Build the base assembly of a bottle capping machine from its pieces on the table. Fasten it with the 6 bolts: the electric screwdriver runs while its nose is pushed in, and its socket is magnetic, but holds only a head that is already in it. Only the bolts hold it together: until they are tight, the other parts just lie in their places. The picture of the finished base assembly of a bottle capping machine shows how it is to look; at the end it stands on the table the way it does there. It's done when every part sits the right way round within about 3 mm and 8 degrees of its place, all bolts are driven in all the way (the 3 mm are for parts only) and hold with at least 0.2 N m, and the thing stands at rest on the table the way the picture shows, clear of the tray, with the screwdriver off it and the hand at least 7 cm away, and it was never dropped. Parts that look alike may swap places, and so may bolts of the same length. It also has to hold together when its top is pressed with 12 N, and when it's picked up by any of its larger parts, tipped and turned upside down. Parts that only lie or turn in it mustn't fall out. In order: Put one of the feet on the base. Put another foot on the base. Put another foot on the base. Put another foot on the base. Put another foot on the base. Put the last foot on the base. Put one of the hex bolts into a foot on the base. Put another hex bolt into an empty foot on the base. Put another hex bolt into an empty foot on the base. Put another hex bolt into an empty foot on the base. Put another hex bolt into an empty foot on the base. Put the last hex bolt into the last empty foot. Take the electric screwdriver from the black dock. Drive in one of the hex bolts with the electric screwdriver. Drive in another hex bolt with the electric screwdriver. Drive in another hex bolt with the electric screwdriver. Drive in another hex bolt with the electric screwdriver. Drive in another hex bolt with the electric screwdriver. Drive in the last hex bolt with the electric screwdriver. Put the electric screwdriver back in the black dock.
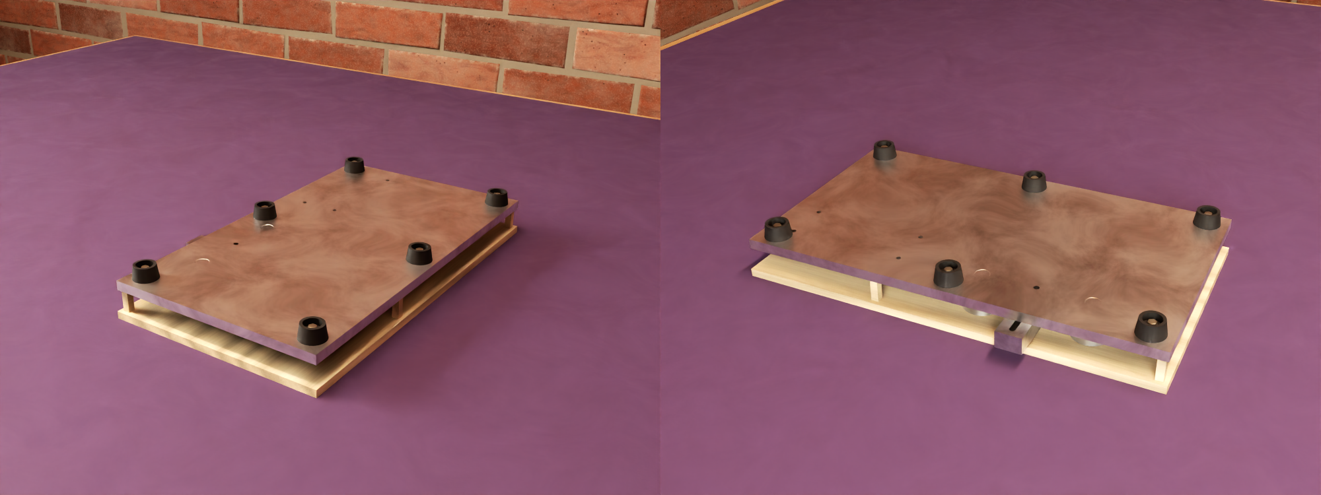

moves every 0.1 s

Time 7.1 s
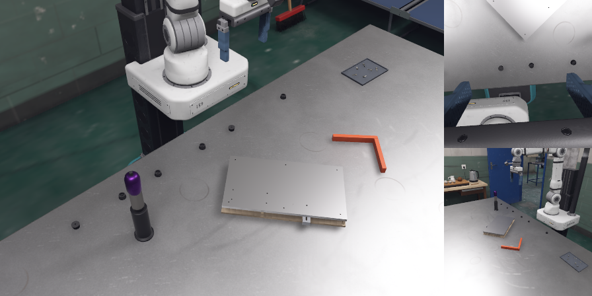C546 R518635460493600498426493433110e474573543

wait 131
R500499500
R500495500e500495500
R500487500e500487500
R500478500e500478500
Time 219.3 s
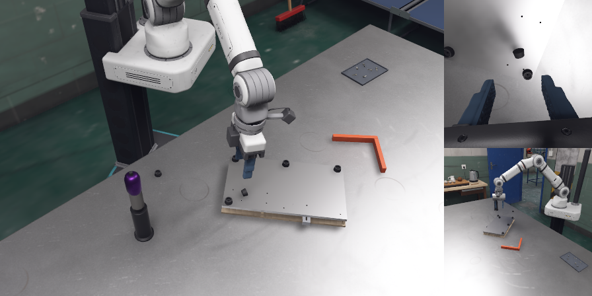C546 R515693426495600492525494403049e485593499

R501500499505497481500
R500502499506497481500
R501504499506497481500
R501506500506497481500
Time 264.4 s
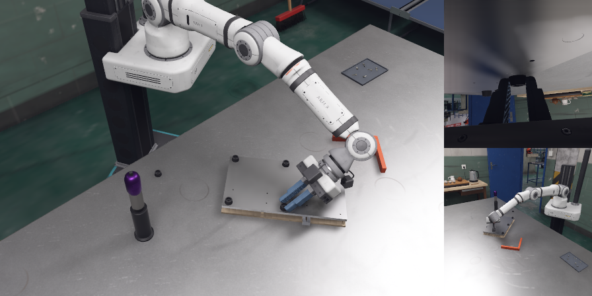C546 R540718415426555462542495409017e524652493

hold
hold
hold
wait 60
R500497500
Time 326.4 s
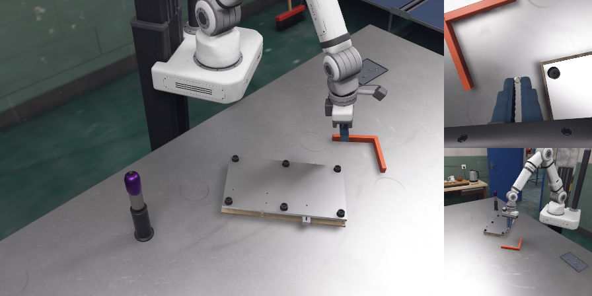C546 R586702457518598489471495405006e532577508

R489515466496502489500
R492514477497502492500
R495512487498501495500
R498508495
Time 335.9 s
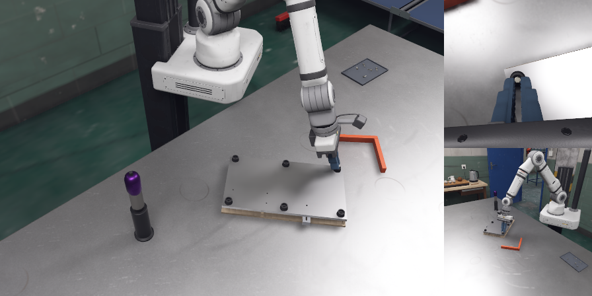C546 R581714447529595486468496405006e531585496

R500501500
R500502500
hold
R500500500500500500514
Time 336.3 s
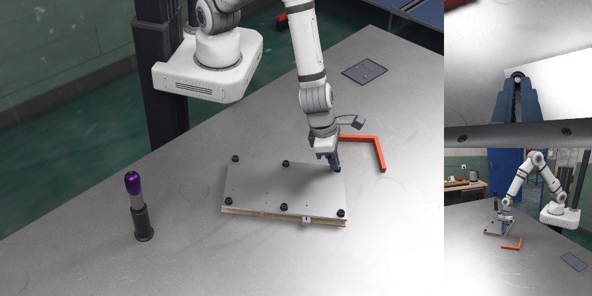C546 R581715447530594486468496405006e531585495

R499499500500500500507
hold
hold
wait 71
R501498501
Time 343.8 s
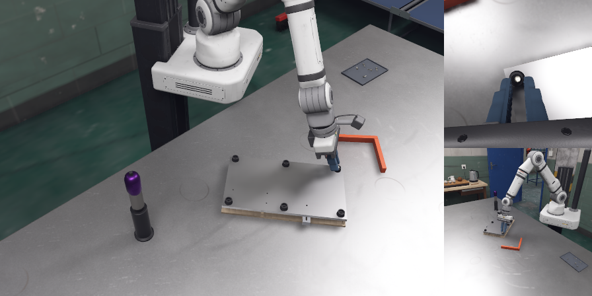C546 R581715447530594486468496405013e531585495

R501494501
R501487504500502501500
R502480509501503503500
R506478517502505505500
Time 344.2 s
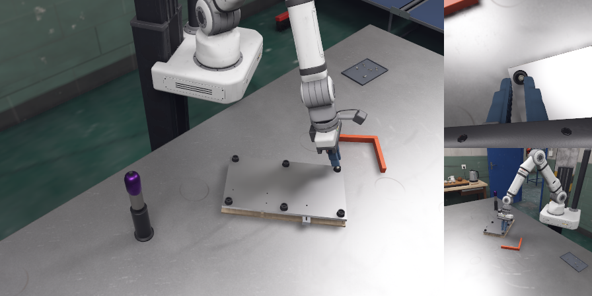C546 R581710448529595486466496406013e530582499

R509479524502507508500
R512483531503509509500
R514486536504511510500
R514491540506512511500
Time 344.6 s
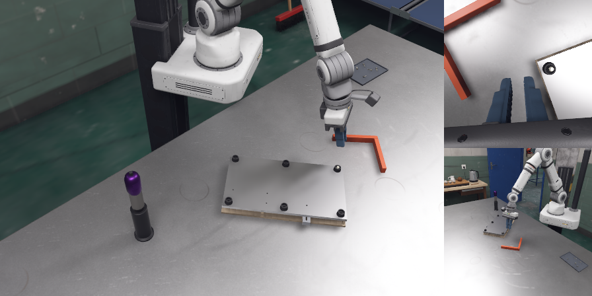C546 R586703459516598487456496410013e532576509

R515493542507513512500
R515494543507514512500
R515494543508514512500
R515496544508514512500
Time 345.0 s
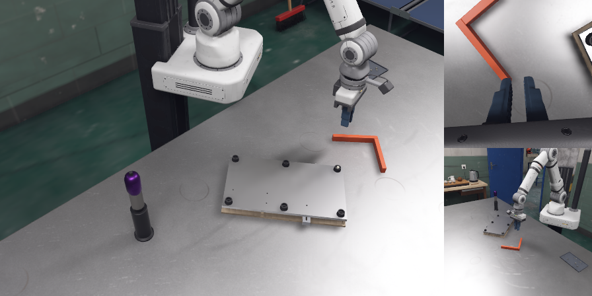C546 R593701476498600495441495420013e538575517

R515497545509513512500
R515499546510513511500
R516499546511514510500
R517500546511514509500
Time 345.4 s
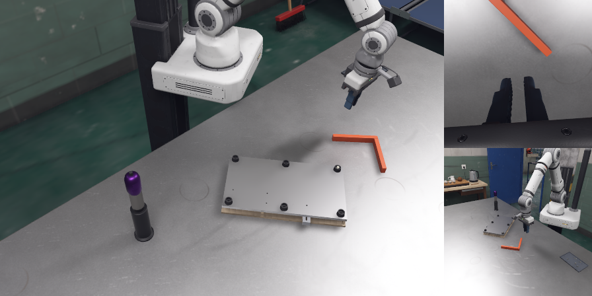C546 R599701493483598510428494431013e545577522

R517500546511514509500
R516501546512514509500
R515502546512514508500
R516502546513513507500
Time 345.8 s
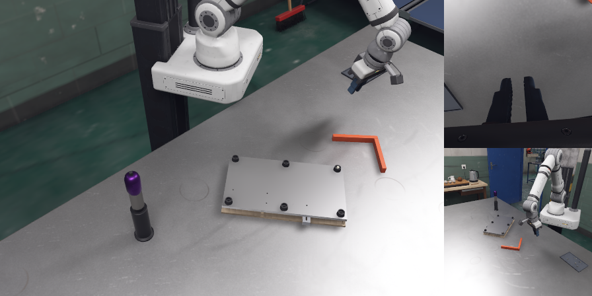C546 R606702511475593528417494445013e553581524

R517502547513513507500
R517503545514514506500
R516505544514514506500
R515505544514514505500
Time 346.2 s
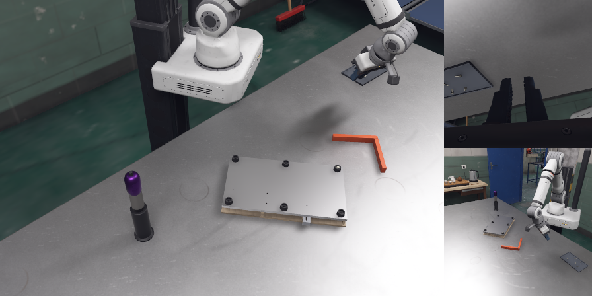C546 R612703528473583548408494460013e560585526

R517506545514514504500
R518507546514514503500
R518508546514514502500
R517511545515514502500
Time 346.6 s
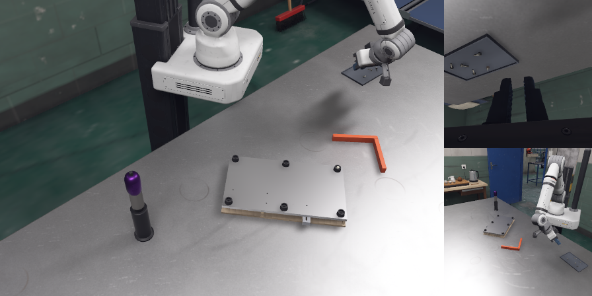C546 R618706546479571567403494476013e566590529

R517513545515514501500
R517517544515514501500
R516519543514513500500
R514523536512511500500
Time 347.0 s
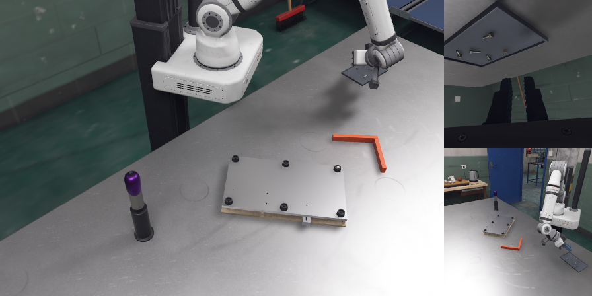C546 R625713564491556582400495493013e574598531

R512525528509509499500
R508524517506506499500
R504519508503504499500
R502512502
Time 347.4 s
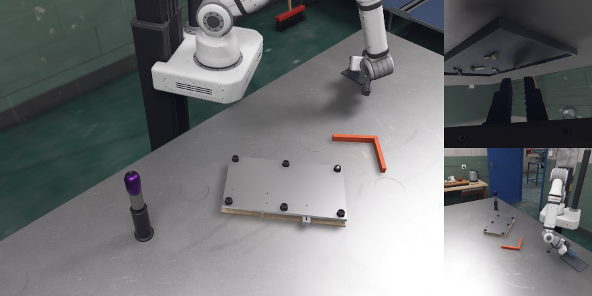C546 R628722572498548588400495501013e581607533

R500506500
R500503500
hold
hold
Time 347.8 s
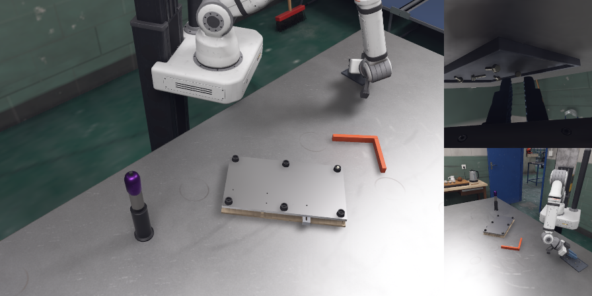C546 R628724572499548588400496502013e582608533

hold
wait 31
R499501499
R498503498
R498504499
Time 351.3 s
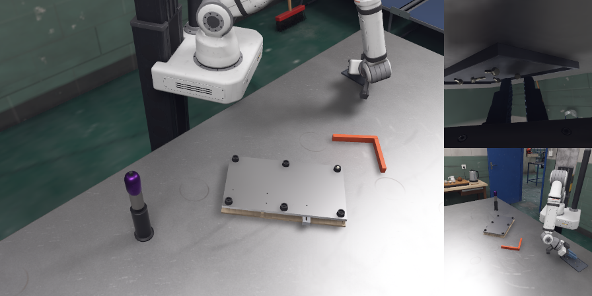C546 R627725571499548588400496502013e582608532

R499503500
R500502500
R500502500
R500503500
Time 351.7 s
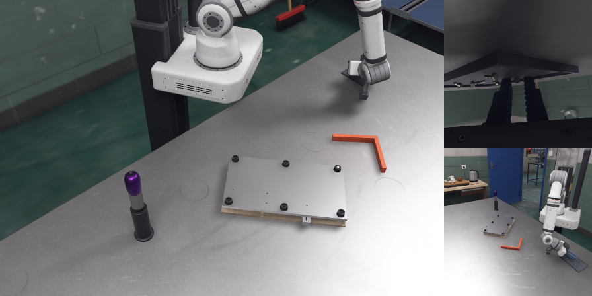C546 R627725571499548588400496502013e582609532

R500500500
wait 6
R500500500500500500496
hold
hold
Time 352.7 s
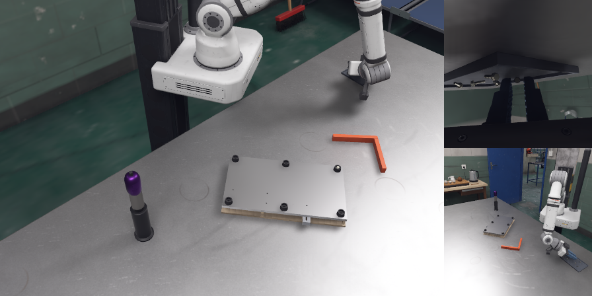C546 R627725571499548588400496502013e582609532

hold
R499500500500500500497
hold
R500500500
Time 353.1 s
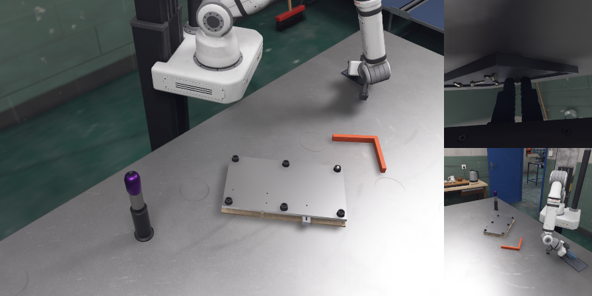C546 R627725571499548588400496502006e582609532

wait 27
R500498500
R499495500
R498487498499500500500
R496478494498501500500
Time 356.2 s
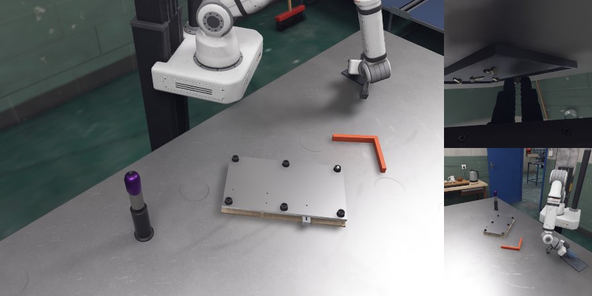C546 R627723571499548588400496502006e581607532

R491471485495502501500
R484467475492504502500
R479469467490505502500
R476473463488505502500
